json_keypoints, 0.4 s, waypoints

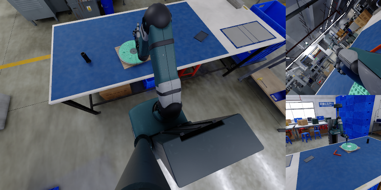R 712 9 223, 82 57 6, 57 -82 2, 0, tips 66 95 80, 22 44 77, 5 43 77. Base. Camera -8 155 733, 34 -12 -93, -33 -95 0
{"arm": {"points": [613.3, -59.6, 215.8, 705.9, 17.1, 222.3, 717.3, 0.7, 222.8], "thumb": [65.8, 94.9, 79.6], "index": [21.5, 43.7, 76.8], "middle": [4.5, 43.3, 77.4]}, "base": [0.0, 0.0, 0.000]}

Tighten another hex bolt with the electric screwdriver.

{"arm": {"points": [613.4, -60.3, 211.6, 706.1, 16.4, 217.1, 717.5, 0.0, 217.6], "thumb": [63.5, 95.8, 79.6], "index": [22.2, 44.2, 71.9], "middle": [4.6, 43.4, 70.6]}, "base": [0.0, 0.0, -0.001]}
